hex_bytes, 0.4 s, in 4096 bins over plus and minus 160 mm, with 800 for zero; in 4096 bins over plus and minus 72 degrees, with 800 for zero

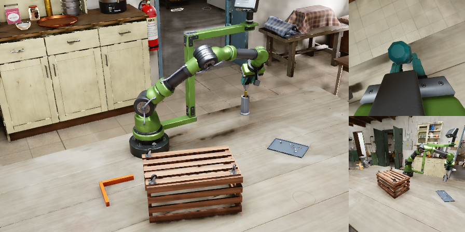R 305 806 1892, -14 79 60, 97 0 22, 29. Camera 981, -2 46 89, 100 4 0

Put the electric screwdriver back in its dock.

7717F88D68097EF805FF1
